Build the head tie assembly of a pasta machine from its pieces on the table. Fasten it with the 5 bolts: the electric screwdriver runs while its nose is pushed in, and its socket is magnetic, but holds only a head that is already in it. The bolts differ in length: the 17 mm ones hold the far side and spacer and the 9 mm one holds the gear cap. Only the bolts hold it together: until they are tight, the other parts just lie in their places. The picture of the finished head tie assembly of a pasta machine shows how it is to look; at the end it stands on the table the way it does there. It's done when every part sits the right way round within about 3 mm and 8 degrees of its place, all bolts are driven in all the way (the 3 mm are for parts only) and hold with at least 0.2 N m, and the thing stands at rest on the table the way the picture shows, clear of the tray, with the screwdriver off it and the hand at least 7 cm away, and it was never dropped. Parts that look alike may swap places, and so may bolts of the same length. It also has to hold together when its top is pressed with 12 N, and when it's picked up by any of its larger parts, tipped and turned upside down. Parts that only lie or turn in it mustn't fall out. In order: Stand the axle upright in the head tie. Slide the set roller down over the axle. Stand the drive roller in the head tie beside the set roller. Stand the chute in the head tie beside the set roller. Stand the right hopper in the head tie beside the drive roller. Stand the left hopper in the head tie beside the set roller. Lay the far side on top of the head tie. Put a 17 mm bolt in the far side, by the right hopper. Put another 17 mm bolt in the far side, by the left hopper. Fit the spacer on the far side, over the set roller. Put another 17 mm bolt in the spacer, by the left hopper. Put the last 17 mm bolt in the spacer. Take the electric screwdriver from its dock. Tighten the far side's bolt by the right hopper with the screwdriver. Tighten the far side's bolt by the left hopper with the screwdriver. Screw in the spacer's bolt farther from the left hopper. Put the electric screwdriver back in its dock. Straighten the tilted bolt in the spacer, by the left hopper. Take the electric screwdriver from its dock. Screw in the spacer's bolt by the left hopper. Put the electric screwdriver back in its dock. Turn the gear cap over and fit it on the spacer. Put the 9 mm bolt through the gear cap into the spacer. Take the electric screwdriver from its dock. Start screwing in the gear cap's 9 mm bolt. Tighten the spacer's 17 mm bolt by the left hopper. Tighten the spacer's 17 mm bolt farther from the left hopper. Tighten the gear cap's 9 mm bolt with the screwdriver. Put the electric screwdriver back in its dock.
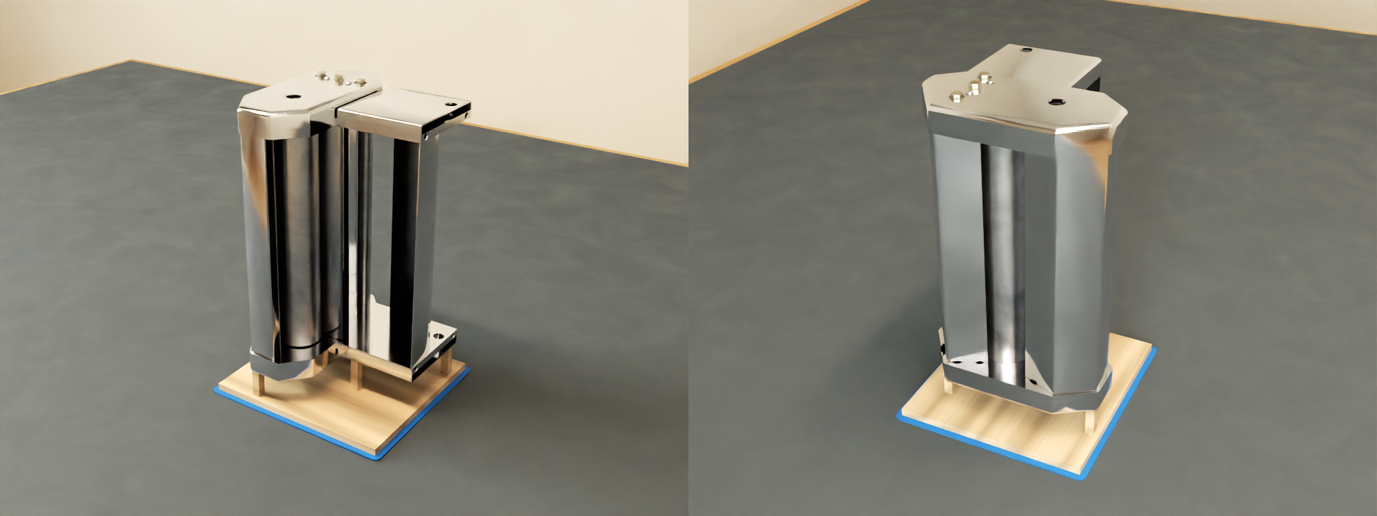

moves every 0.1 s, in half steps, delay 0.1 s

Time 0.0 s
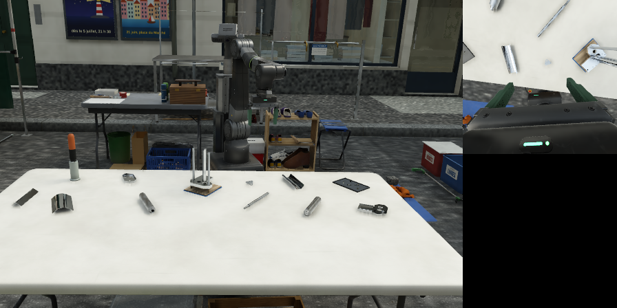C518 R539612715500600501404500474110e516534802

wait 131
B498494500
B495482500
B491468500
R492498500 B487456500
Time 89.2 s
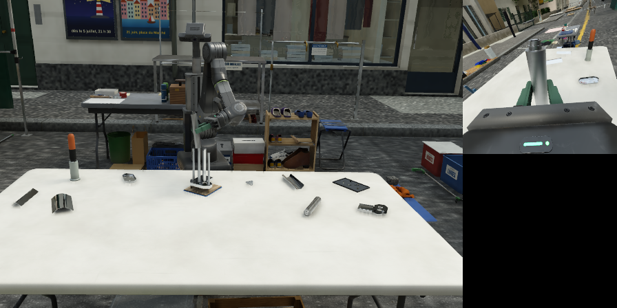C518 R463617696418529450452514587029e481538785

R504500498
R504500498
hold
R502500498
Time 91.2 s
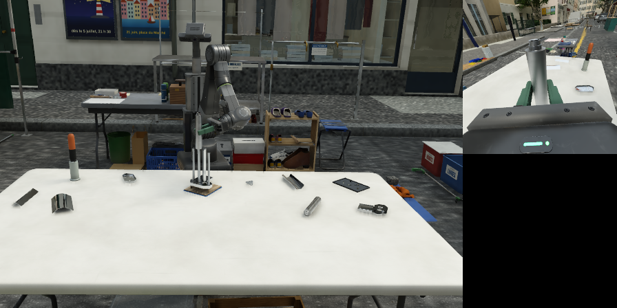C518 R466617694415522452451501587029e485540779

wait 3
R498500502
R498504502
R500506502
R500506502
R500506502
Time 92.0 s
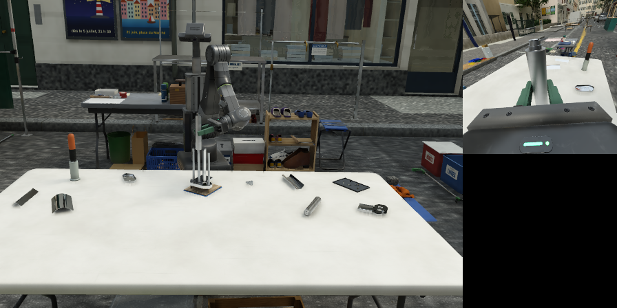C518 R466618694415522452451501587029e486541778

R498506502
R498506502
R498506502
R500504502
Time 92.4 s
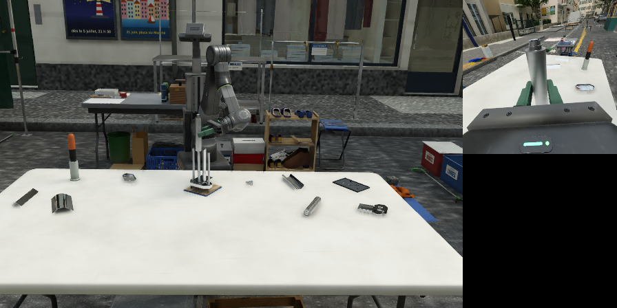C518 R466620694415522452451501587029e487541777

hold
hold
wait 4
R498502502
R498514502
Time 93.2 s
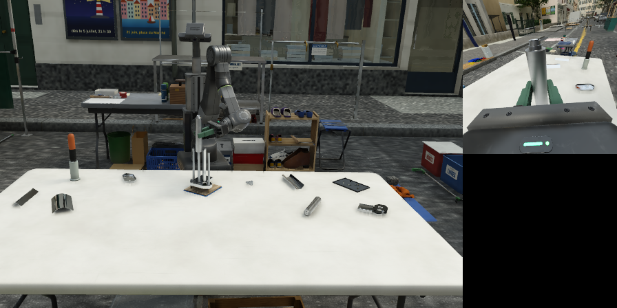C518 R466620694415522452451501587029e487541777

R500528500500502500500
R500542500
R500552502
R500560502
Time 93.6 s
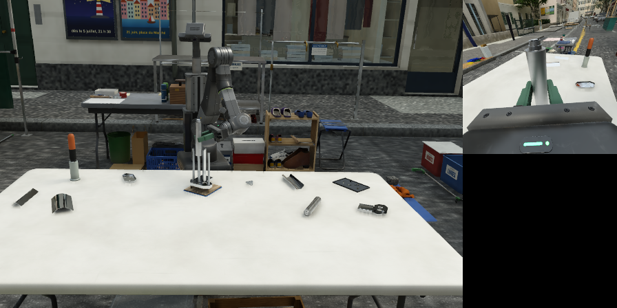C518 R466626694415522453452501588029e489543772

R500564500
R498564500
R498562502
R498554502
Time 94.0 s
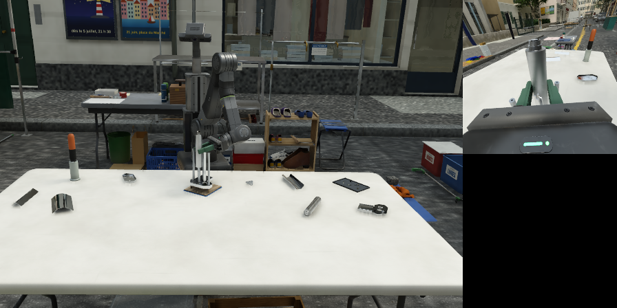C518 R466642694415522453452501588029e496551760

R498542502
R498530502
R498522502
hold
